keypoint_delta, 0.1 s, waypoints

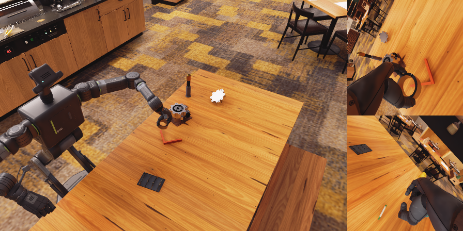R -585 1079 567, 0 100 0, 97 0 -23, 11, tips 17 29 106, 17 65 108, 6 44 74, -10 40 66, -21 39 60. L -91 1207 1251, -27 96 2, -78 -21 -58, 68, tips 15 -4 125, 24 -87 126, 6 -87 126, -10 -43 56, -22 -42 51. Base. Camera 1383, -1 67 74, 100 2 0

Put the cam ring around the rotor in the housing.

R500501498503499502495500504t500499500i500501499m500500500l500500500 L513499529518504497485496492t501482500i498509500m500510499r500500500l501501501 B500501500
